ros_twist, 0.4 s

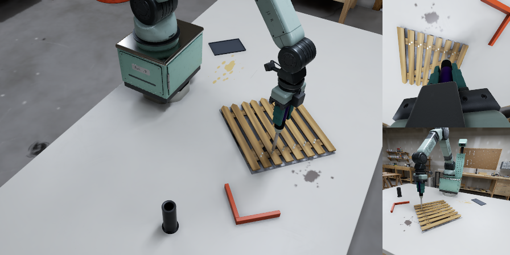R 504 -110 186, 0 0 -100, -30 -96 0, 29. Camera 680 -920 958, -36 59 -72, 85 52 0

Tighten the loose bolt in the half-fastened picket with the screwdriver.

twist: {linear: {x: 0.001, y: -0.008, z: -0.005}, angular: {x: 0.00, y: 0.00, z: 0.00}}
gripper: {position: 0.000}
